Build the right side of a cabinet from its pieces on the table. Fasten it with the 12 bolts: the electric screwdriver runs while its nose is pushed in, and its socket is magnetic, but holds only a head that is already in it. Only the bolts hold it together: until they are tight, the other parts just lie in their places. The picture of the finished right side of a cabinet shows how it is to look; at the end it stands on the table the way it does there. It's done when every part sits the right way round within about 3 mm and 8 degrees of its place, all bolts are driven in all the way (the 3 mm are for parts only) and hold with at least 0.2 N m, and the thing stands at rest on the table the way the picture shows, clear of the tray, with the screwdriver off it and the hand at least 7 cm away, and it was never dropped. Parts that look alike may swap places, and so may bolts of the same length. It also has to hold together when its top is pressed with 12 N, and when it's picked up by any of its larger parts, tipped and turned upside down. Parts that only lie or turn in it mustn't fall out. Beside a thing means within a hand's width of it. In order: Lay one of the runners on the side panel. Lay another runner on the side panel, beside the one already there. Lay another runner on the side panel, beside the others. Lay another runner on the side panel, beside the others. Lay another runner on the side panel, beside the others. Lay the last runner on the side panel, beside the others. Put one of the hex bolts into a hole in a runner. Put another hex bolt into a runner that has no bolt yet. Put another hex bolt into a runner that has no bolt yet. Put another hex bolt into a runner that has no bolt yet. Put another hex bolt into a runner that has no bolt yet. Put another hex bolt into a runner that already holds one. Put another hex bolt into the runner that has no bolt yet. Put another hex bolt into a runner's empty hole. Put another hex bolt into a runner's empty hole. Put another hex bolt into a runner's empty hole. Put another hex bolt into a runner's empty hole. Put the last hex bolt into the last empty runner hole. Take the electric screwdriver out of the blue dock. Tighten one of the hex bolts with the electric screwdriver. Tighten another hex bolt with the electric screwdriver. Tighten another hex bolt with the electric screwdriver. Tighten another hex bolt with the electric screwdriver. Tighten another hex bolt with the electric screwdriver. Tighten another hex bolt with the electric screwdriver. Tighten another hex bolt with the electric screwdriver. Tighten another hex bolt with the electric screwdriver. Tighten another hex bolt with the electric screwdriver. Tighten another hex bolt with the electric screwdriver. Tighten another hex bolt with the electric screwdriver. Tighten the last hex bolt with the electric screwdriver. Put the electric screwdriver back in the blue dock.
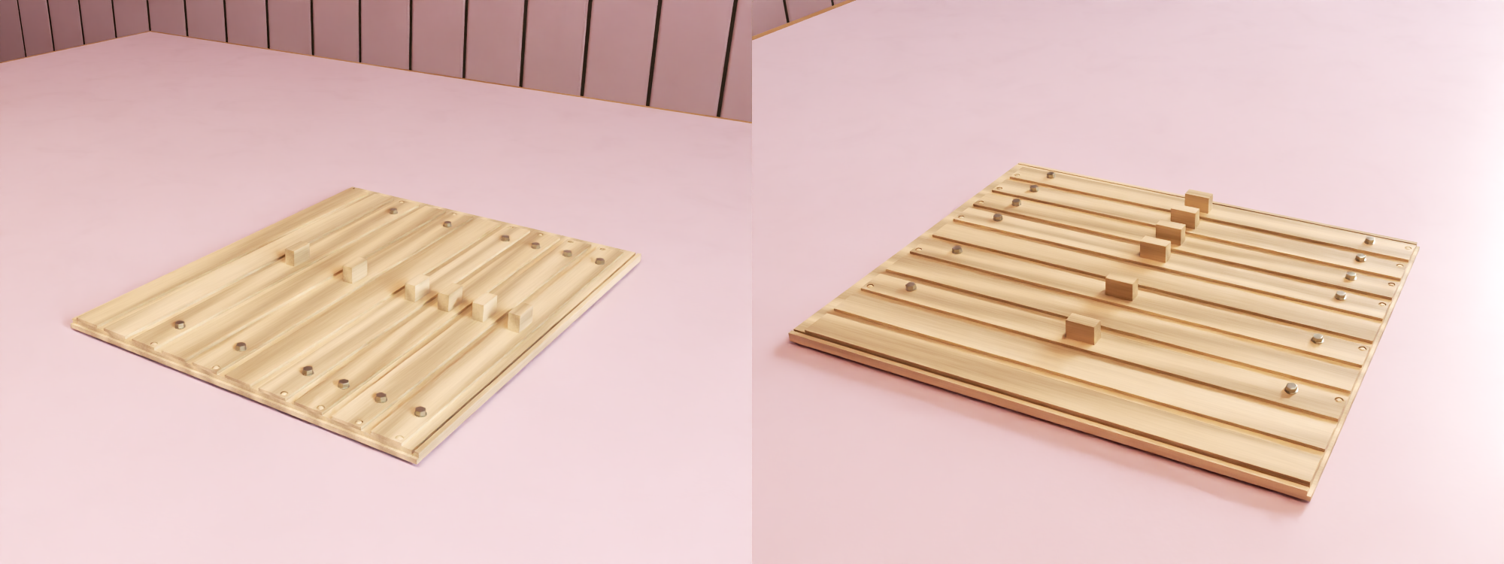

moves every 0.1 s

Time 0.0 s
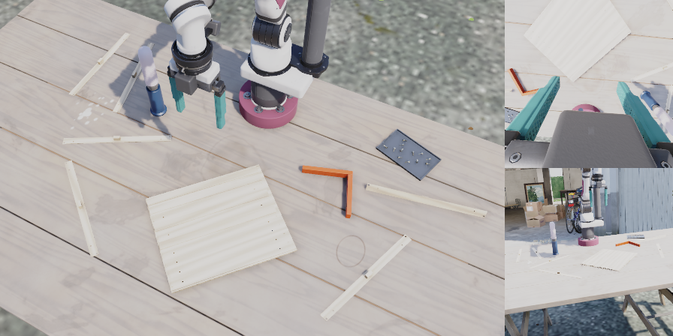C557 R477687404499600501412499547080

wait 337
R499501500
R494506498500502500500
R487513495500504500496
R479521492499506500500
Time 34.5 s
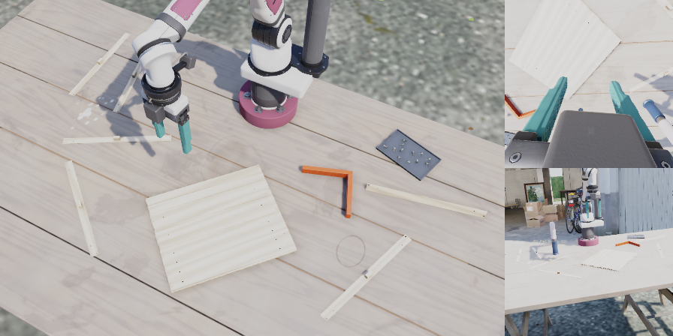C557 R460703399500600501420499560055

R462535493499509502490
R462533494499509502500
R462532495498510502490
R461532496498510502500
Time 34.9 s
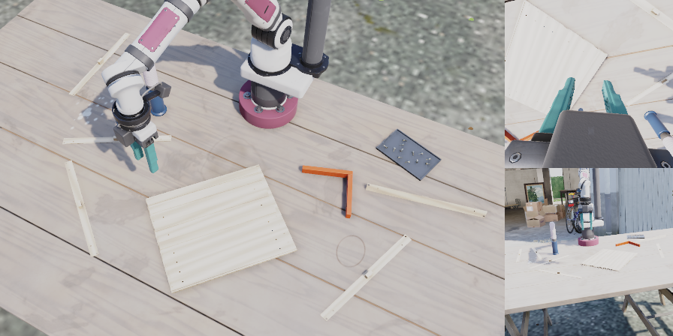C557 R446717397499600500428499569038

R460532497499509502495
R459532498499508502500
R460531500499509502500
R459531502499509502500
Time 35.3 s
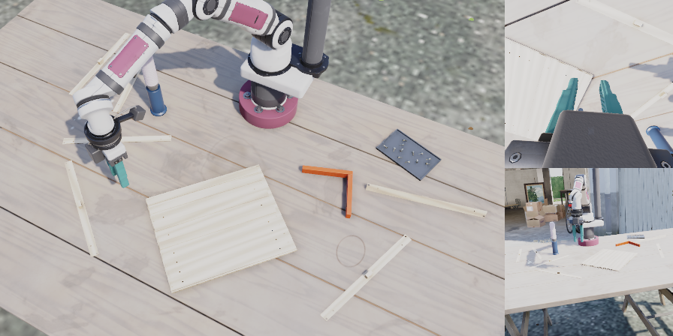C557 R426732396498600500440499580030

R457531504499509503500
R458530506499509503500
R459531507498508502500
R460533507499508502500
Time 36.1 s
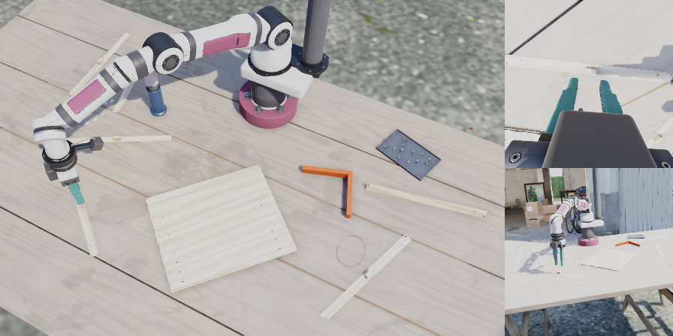C557 R394761402495600499460499592030

R492521501
R497511500
hold
hold
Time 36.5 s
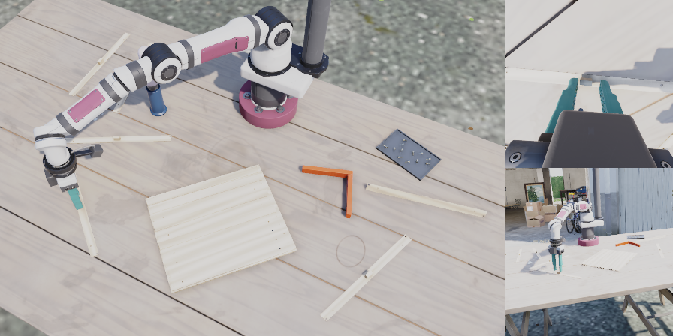C557 R393767402494600499460499592030

hold
hold
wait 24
R500503499
R500507498
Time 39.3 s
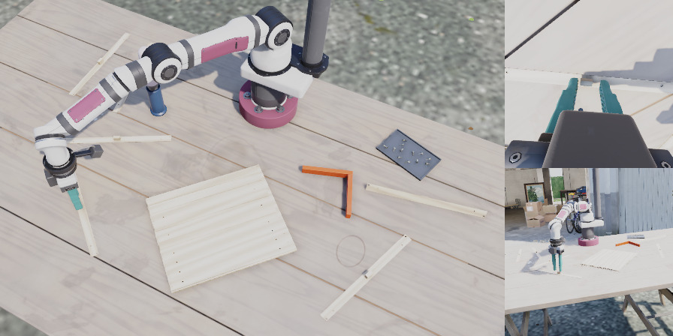C557 R392767402494600498460499592030

R501509498
R501510499
R501507499
hold
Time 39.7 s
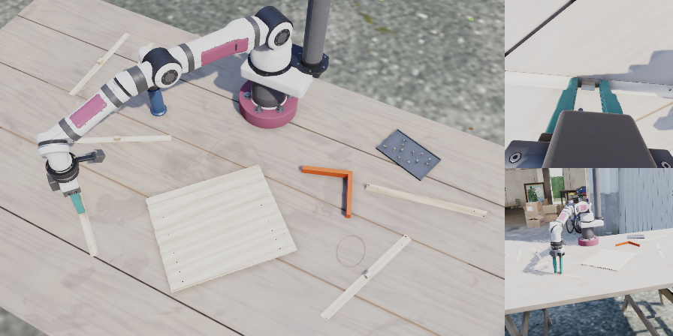C557 R393771401494600498460499592030

hold
R500500500500500500470
hold
hold
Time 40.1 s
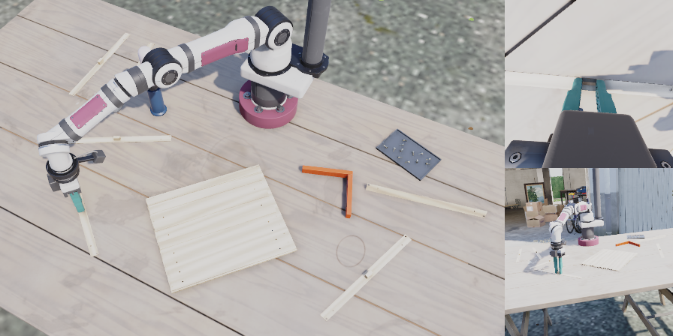C557 R393771401494600498460499592017

hold
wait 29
R500499500
R500493500
R501486499
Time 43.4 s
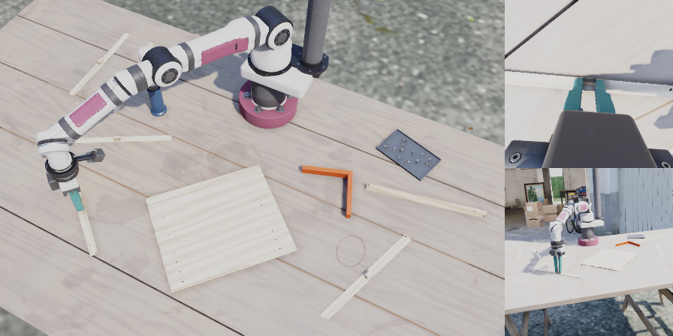C557 R393770401494600498460499592017

R508480494500497500500
R516478487500492500500
R524481478500488499500
R531485472500484499500
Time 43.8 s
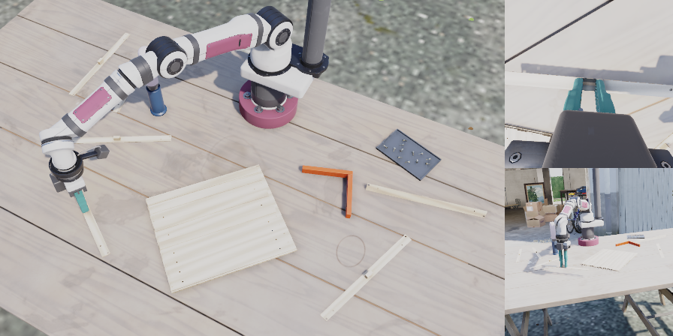C557 R401760393494600497448499585017

R536489470500482500500
R540492470500482499500
R541495472500482499500
R542498474500481499500
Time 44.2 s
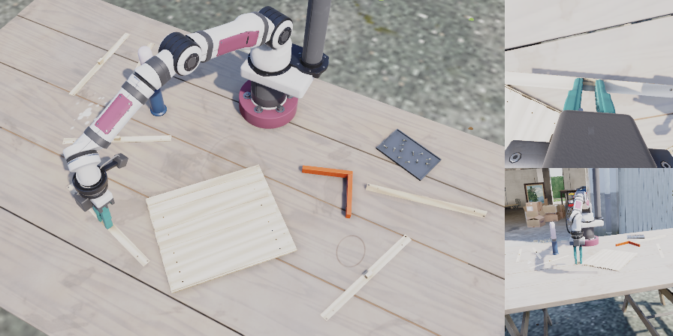C557 R418757381495600496426499567017

R543498476500480499500
R544497477500481499500
R545498479500481499500
R546499481500481499500
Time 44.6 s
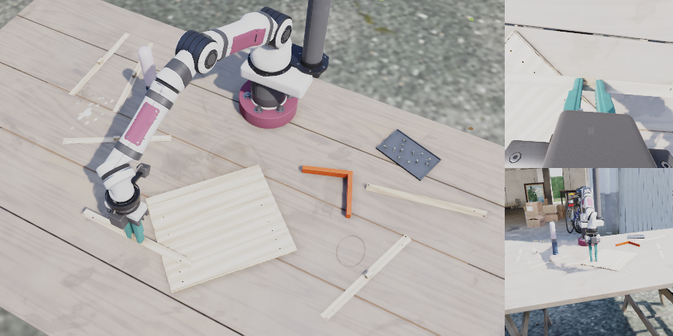C557 R438756371496600495409499542017

R547499483500480500500
R546499486500480500500
R547498489500480499500
R548498491500480499500
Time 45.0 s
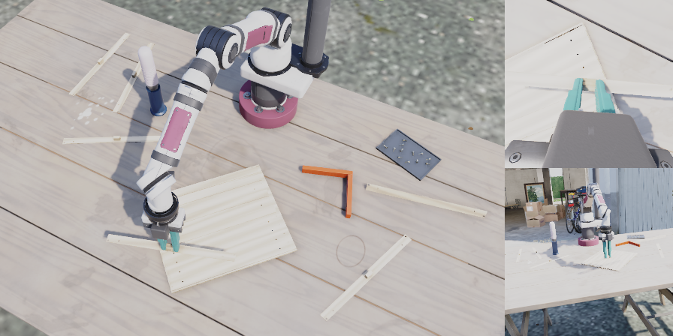C557 R458756365497600494401498513017

R548500492500480499500
R548501492500480499500
R548504494500480499500
R547508497500480499500
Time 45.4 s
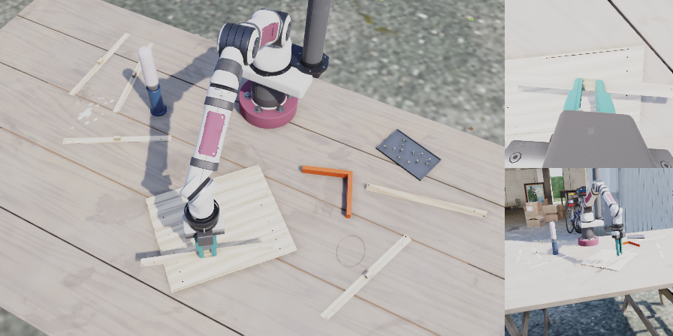C557 R477756362499600494401498486017

R540513499500483499500
R529518499500488499500
R516519500500493499500
R505517500
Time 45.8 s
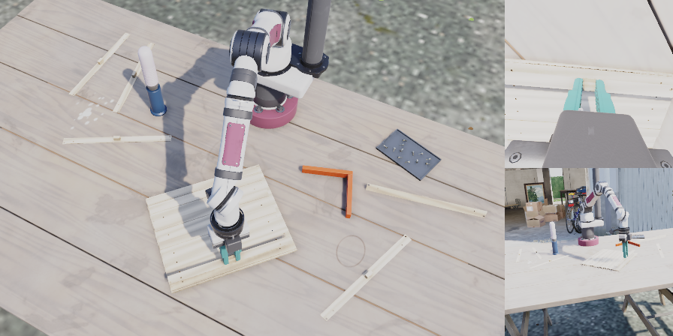C557 R490764362501600494406499466017

R500512500
R499508500
R500504500
hold
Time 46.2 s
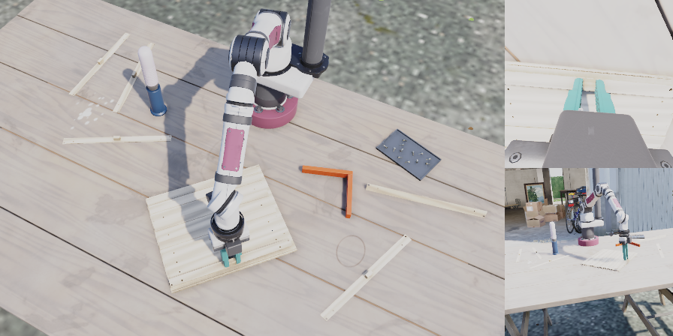C557 R490767362501600494406499467017

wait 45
R500501500
hold
R500502500
R500503500
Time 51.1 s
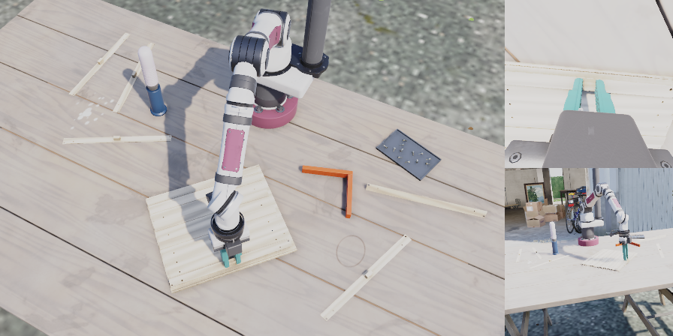C557 R490768362501600494406499467017

R500503500
R500503501
hold
R500502501
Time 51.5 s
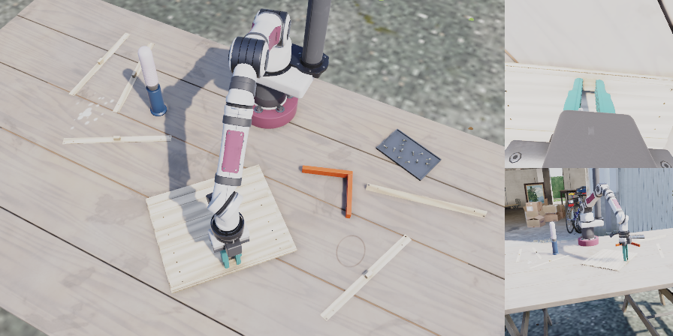C557 R490769362501600493406499467017

hold
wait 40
R500501501501500500515
R500501501501500500509
hold
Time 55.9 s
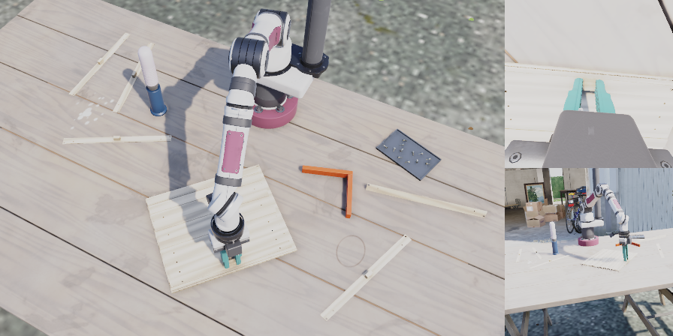C557 R490769362501600494406499467019

hold
hold
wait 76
R500498500
R500492500
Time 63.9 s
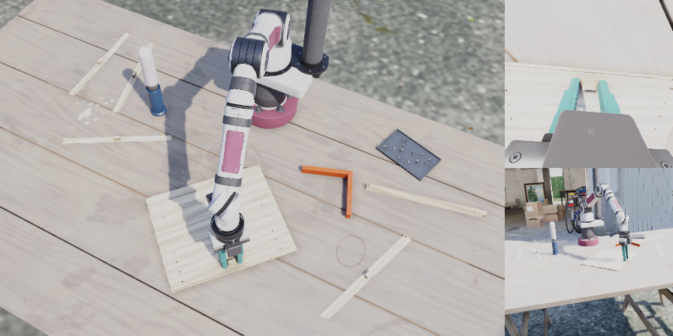C557 R490768362501600494406499467026

R503485498
R512479494500498500500
R523478491501496500504
R534485488501495500500
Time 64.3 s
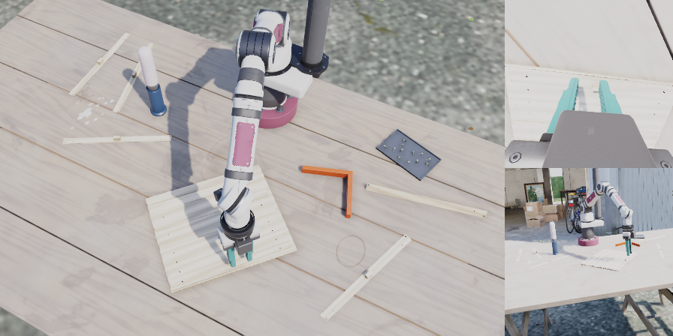C557 R497760359501600495407499463030

R543491486501494500500
R548495487501493500500
R550497489501493500500
R550498492501493500500
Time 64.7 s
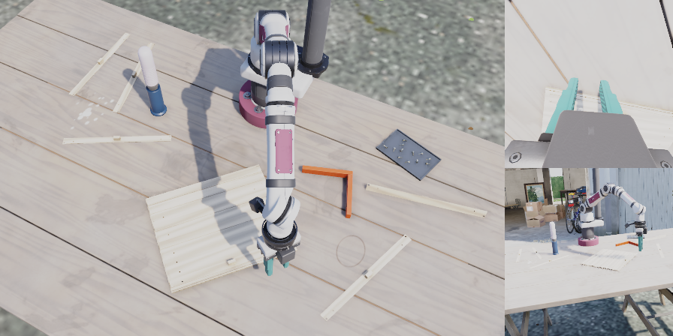C557 R518757353500600497411499454030

R550500495501493500500
R550501497501493500500
R551501499501494499500
R550502499501494499500
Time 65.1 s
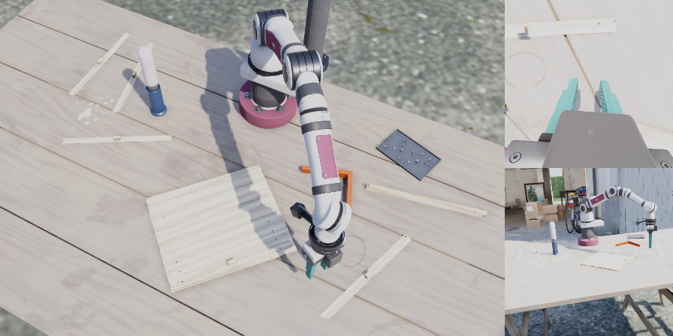C557 R541758352500600499416499445030

R549503500501493500500
R549505503500493500500
R547507505500494500500
R543511505500495500500
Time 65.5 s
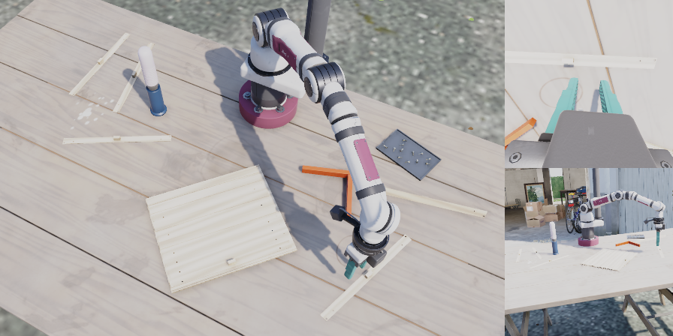C557 R559759353498600500421499438030

R535515505500496499500
R521518503500497499500
R509516501
R503509500
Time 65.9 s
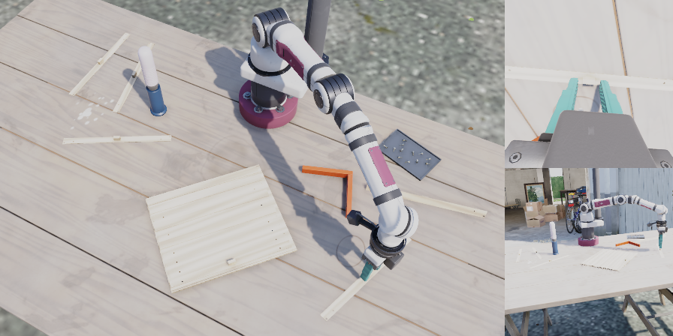C557 R570767355498600500424499435030

R501503499
hold
hold
hold
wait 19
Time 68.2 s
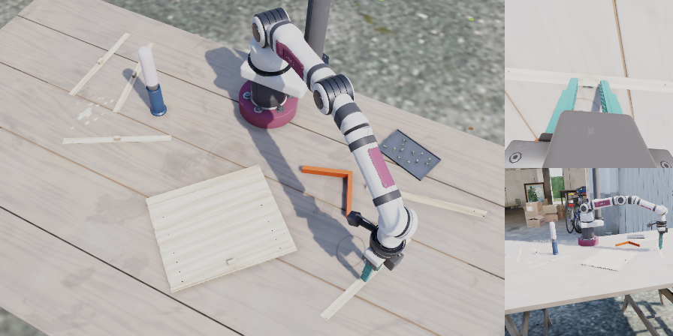C557 R570767355499600500424499435030

R499504500
R499507501
R500508501
R500508500
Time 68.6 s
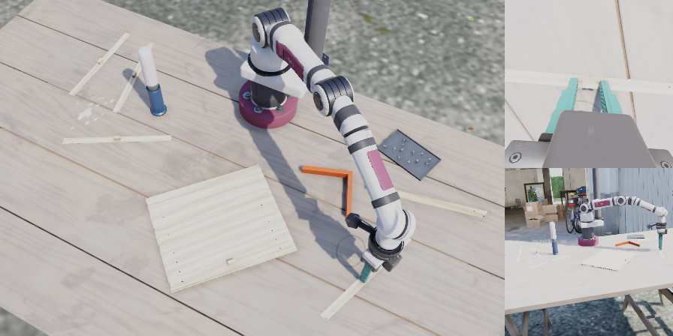C557 R570770355499600500424499435030

R500505500
hold
hold
R500500500500500500470
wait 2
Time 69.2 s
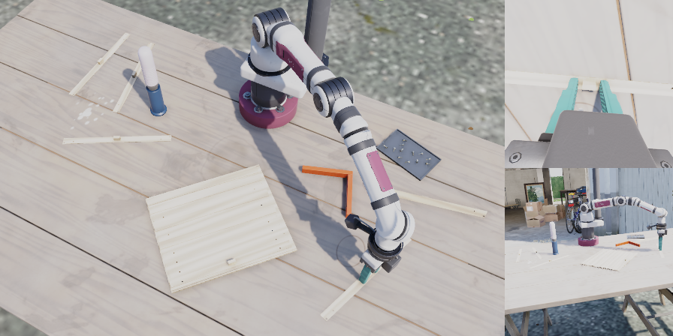C557 R570771355499600500424499435024

hold
hold
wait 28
R500496499
R500489499
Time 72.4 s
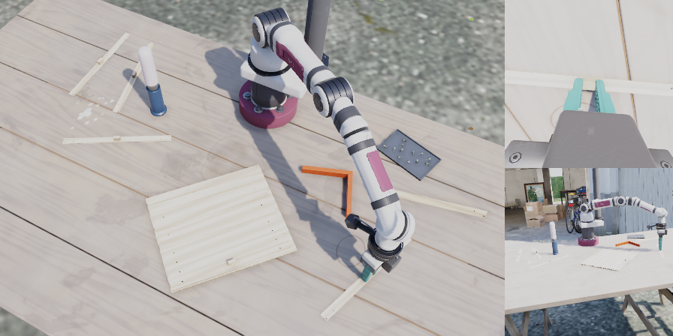C557 R570770355499600500424499435017

R495482499
R486478498501502500500
R474479497501503500500
R461482496500504500500
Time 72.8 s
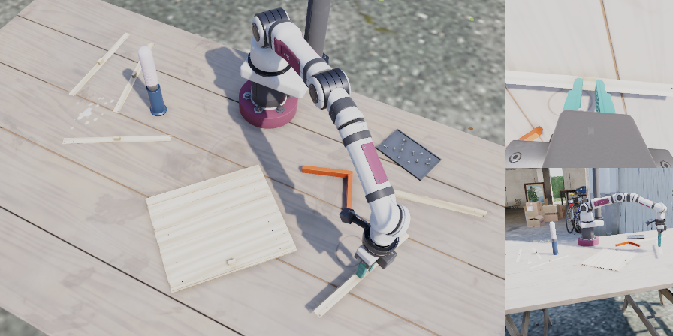C557 R563762354499600500423500437017

R454487497500506501500
R453492499501506501500
R453495501501506501500
R452497502500506501500
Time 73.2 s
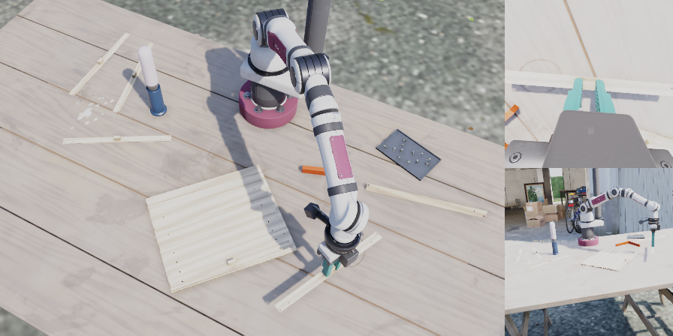C557 R543757353500600500417500444017

R451498503500506501500
R451499506501506501500
R451499508501506501500
R452498510500506501500
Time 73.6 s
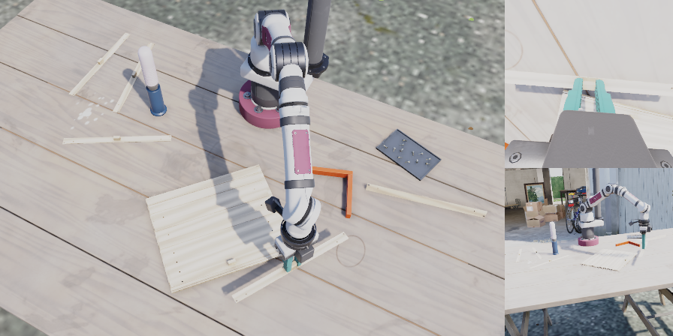C557 R522757356500600500413500451017

R454498512500507501500
R454499514500507501500
R454502516501506501500
R455506517501506501500
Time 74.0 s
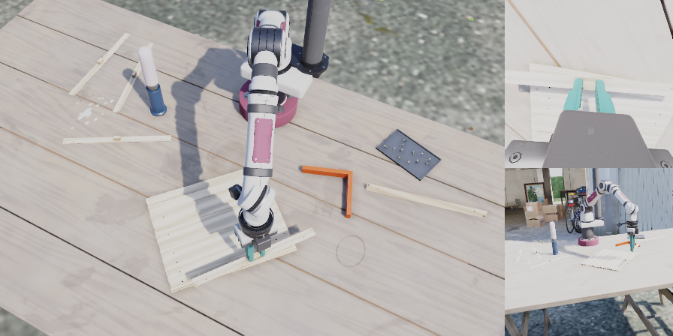C557 R502756362499600500408499460017

R461511516501506501500
R471517513500505501500
R481520509
R491518504
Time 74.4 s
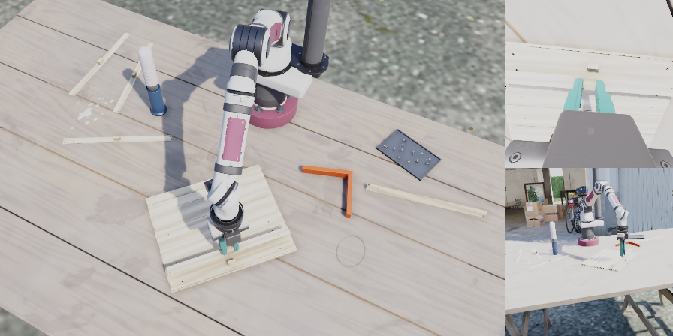C557 R488763368499600500406499466017

R498514501
R500509500
R501505500
hold
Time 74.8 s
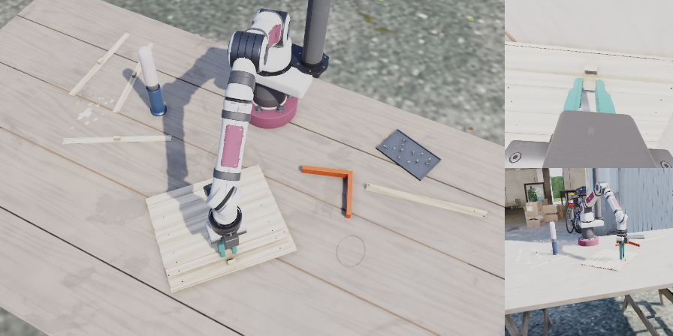C557 R488767368499600500406499466017

hold
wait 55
R499501500
R499502500
R500502500
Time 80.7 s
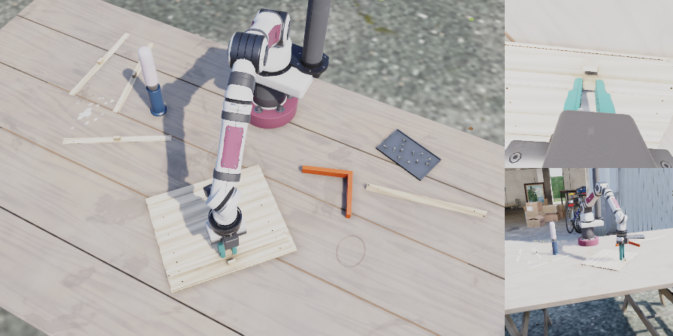C557 R488768368499600500406499466017

R501502500500501500500
R500503500
hold
R500501500
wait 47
R500501500500500500515
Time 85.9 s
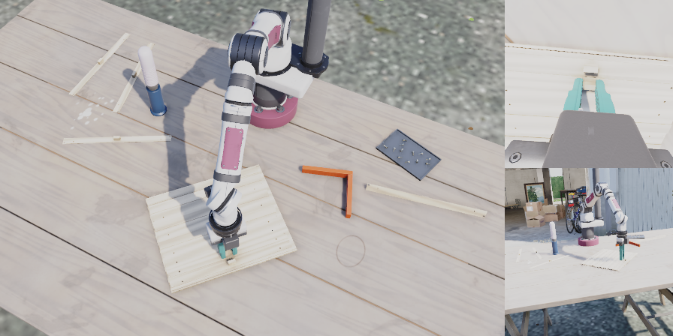C557 R488769368499600500406499467017

R500501500500500500509
hold
hold
hold
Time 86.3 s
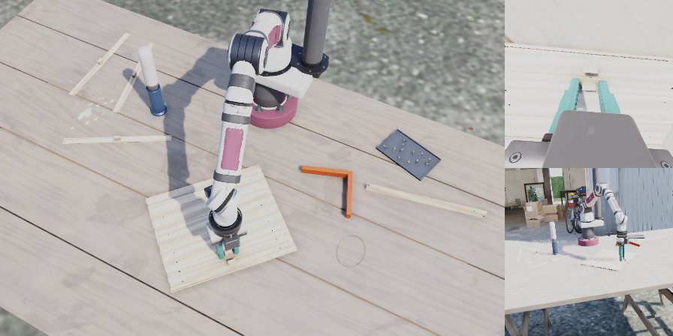C557 R488769368499600500406499467026

hold
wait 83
R499498500
R499492500
R498485501500501500500
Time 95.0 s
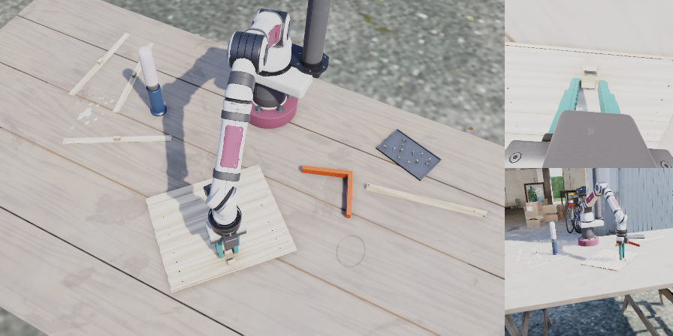C557 R488767368499600500405499467026

R491480503500504500500
R480479507500509500500
R468483512501515500500
R459488516501519500503
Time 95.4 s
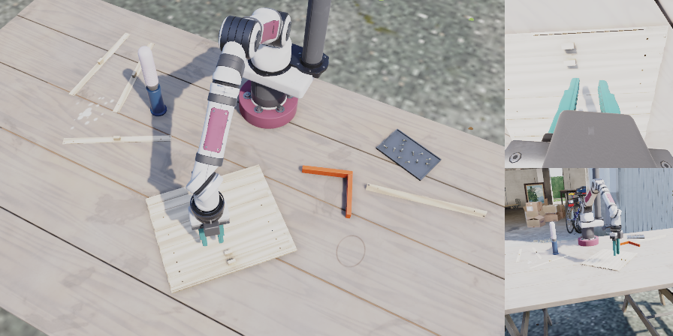C557 R479759371499600500402499480026

R454492520500521500500
R453496523500521500495
R455500526501521500500
R458501528501521501493
